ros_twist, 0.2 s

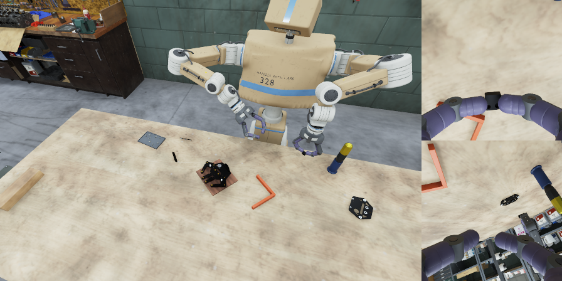R 372 -44 242, 26 75 -61, -73 56 39, 15, tips 0 -21 140, 0 11 139. L 387 155 185, -1 0 -100, 34 94 0, 10, tips 0 14 130, 0 -12 129. Base. Camera 1054 -41 916, -64 -23 -73, -29 95 -5

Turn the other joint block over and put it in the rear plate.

right_twist: {linear: {x: -0.005, y: 0.146, z: -0.155}, angular: {x: 0.74, y: -1.04, z: 0.36}}
right_gripper: {position: 0.034}
right_thumb: {thumb_x: 0.000, thumb_y: -0.021, thumb_z: -0.031}
right_index: {index_x: 0.000, index_y: 0.060, index_z: -0.034}
left_twist: {linear: {x: 0.030, y: -0.110, z: -0.127}, angular: {x: 0.00, y: 0.00, z: 0.00}}
left_gripper: {position: 0.000}
left_thumb: {thumb_x: 0.000, thumb_y: 0.000, thumb_z: 0.000}
left_index: {index_x: 0.000, index_y: 0.000, index_z: 0.000}
cmd_vel: {linear: {x: 0.000, y: 0.000}, angular: {z: 0.00}}
